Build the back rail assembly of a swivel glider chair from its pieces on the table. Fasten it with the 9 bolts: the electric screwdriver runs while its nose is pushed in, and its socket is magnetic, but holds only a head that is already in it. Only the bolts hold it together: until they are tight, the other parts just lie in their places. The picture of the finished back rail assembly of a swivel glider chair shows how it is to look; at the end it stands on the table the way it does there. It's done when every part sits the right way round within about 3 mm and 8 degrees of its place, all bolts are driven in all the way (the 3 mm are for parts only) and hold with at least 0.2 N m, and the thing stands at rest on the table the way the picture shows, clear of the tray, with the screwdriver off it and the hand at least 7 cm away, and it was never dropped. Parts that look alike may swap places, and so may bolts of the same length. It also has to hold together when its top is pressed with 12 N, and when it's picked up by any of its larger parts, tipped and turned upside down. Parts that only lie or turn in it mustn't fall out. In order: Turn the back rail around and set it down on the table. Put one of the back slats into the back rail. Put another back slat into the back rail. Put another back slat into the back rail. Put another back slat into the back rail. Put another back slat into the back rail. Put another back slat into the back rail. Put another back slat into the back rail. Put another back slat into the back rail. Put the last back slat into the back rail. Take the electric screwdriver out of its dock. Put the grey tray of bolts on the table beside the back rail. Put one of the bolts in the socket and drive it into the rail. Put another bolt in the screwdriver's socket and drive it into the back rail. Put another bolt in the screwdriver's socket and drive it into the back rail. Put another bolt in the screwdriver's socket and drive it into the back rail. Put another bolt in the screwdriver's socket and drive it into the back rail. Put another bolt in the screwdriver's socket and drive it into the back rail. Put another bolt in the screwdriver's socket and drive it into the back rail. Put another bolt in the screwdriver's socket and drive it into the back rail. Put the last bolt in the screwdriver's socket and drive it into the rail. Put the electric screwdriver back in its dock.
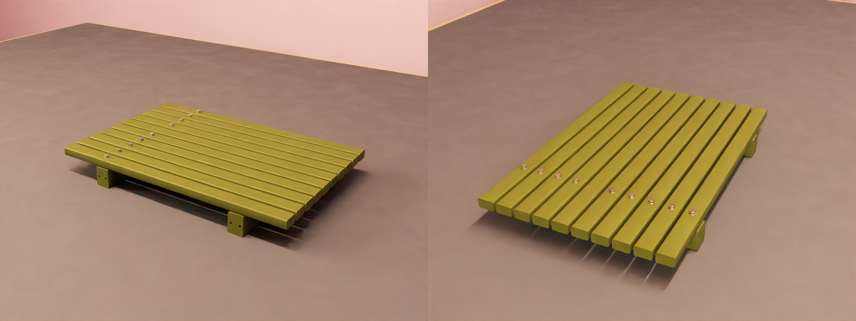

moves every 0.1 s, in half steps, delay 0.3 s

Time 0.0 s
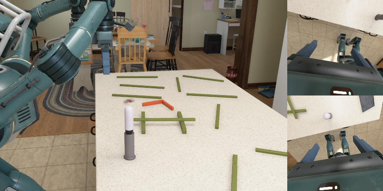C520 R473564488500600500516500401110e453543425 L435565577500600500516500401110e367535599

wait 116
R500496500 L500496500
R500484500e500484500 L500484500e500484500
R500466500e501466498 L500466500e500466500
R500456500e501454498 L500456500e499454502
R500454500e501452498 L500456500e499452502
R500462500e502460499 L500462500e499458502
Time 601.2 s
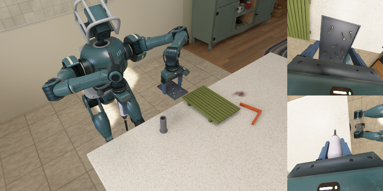C540 R459684438500600500443500582033e385647439 L521689480499600500418500443096e540645551

B500526500
B500528500
B499530500
B499531500
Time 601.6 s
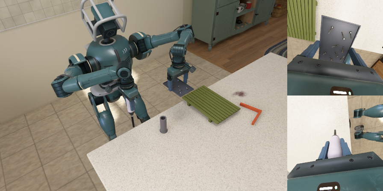C540 R468684444500600500443500582033e394647445 L530689486499600500418500443096e548645557

B500533500
B500534500
B500535500
B500535500
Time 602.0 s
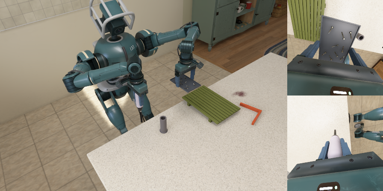C540 R479684452500600500443500582033e404647452 L541689494500600500418500443096e559645565

B500536500
B500538500
B500539500
B500539500
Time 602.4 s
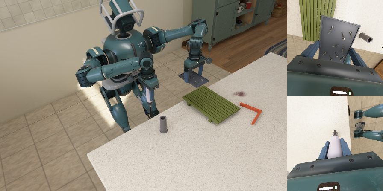C540 R492684461500600500443500582033e417647461 L554689502499600500418500443096e572645573

B500539500
B500540500
B500539500
B500539499
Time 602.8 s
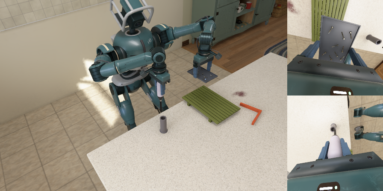C540 R506684471500600500443500582033e431647471 L568689512500600500418500443096e586645583

B500539499
B499539500
B499539501
B500538500
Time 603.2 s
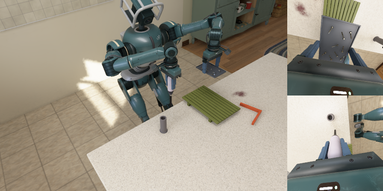C540 R520684480500600500443500582033e446647481 L583689522499600500417500444096e600645593

B500538500
B500536500
B500535500
B500535500
